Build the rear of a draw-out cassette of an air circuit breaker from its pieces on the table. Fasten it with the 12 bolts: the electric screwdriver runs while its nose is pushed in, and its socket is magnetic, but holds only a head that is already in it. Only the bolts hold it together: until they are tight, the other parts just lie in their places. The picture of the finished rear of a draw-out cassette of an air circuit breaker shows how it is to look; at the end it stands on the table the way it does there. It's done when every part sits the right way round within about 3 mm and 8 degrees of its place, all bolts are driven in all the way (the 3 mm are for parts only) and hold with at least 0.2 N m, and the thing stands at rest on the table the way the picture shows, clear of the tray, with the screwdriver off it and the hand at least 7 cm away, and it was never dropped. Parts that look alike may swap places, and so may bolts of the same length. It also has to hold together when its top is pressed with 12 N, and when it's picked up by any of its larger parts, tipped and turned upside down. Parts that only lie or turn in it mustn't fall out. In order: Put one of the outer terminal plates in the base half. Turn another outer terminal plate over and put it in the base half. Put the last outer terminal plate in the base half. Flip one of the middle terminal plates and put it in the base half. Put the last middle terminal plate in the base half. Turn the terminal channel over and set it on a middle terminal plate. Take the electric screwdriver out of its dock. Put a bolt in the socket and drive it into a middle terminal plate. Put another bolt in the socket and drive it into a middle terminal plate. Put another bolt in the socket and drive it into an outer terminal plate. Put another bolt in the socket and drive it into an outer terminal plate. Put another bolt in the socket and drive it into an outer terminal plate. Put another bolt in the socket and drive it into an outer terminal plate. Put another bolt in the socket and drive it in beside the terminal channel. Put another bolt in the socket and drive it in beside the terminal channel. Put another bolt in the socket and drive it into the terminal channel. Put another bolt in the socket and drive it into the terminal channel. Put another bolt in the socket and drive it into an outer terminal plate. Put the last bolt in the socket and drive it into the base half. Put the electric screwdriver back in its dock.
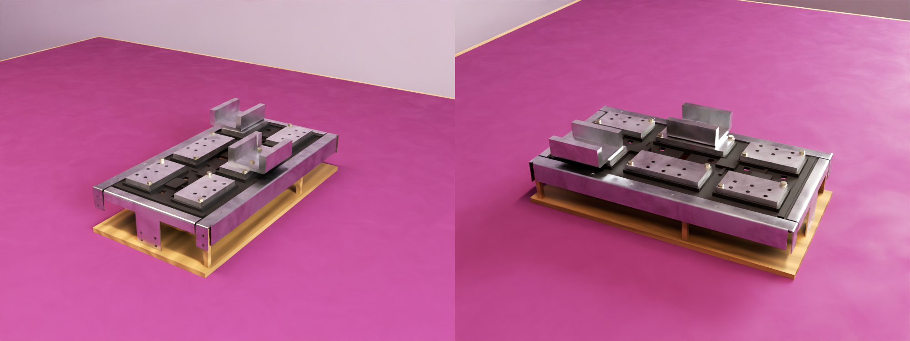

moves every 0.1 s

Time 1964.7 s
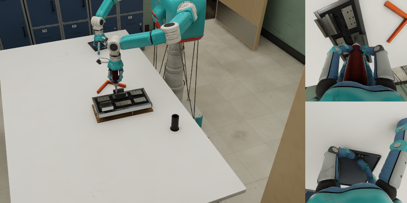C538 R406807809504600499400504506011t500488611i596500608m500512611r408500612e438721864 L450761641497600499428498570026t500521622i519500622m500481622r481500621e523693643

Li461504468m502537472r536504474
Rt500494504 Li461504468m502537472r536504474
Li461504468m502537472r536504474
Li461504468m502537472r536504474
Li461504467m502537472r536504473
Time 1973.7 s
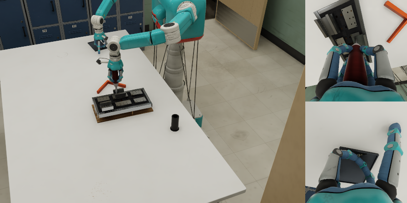C538 R407804808504600499400504506000t500495610i588500615m500505611r413500616e437720865 L450761641497600499428498570026t500520622i519500622m500481622r481500621e523693643

Rt500503498i503500498 Li461503467m502537472r536504474
Li461503467m502537472r536504474
Li461503467m502537472r536504474
Ri502500498 Li461503467m502537472r536504474
Li461503467m502537472r536504474
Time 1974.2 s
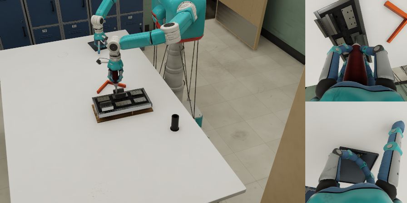C538 R407804808504600499400504506000t500495611i591500613m500505611r410500613e437720865 L450761641497600499428498570026t500520622i519500622m500481622r481500621e523693643

Li461503467m502537472r536504474
Li461503467m502537472r536504474
Li461503467m502537472r536504474
Li461503467m502537472r536504474
Li461503467m502537472r536504474
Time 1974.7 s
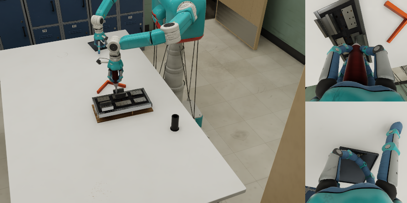C538 R407804808504600499400504506000t500495611i589500614m500505611r410500613e437720865 L450761641497600499428498570026t500520622i519500622m500481622r481500621e523693643

Li461503467m502537472r536504474
Li461503467m502537472r536504474
Li461503467m502537472r536504474
Li461503467m502537472r536504474
Li461503467m502537472r536504474
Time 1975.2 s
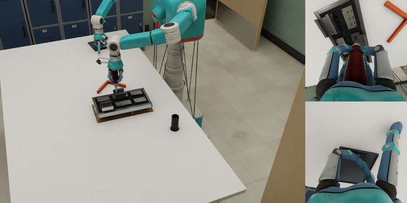C538 R407804808504600499400504506000t500495611i589500614m500505611r410500613e437720865 L450761641497600499428498570026t500520622i519500622m500481622r481500621e523693643

Li461503467m502537472r536504474
Li461503467m502537472r536504474
Li461503467m502537472r536504474
Li461503467m501537472r536504474
Li461503467m501537472r536504474
